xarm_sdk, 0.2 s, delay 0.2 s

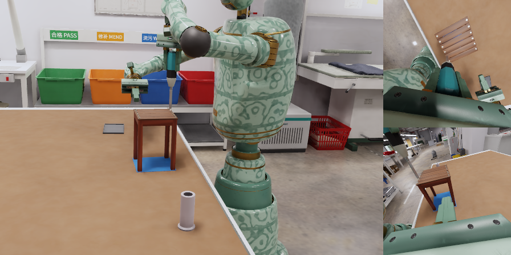R 477 -49 210, 0 94 -34, 100 0 0, 0. L 362 115 365, 0 0 -100, 80 -60 0, 34. Base. Camera 620 1620 588, -21 -94 -28, -98 21 5
right.set_servo_cartesian([476.8, -49.1, 210.0, 179.2, -69.8, 90.7])
right.set_gripper_position(0)
left.set_servo_cartesian([362.4, 115.3, 364.5, -179.9, 0.1, 53.0])
left.set_gripper_position(263)
base.move(0.0, 0.0, 0.0)

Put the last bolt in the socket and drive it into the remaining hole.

right.set_servo_cartesian([476.7, -49.1, 210.1, 179.1, -69.9, 90.8])
left.set_servo_cartesian([361.4, 116.7, 362.0, -179.9, 0.0, 53.0])
left.set_gripper_position(0)
base.move(0.0, -0.1, 0.0)
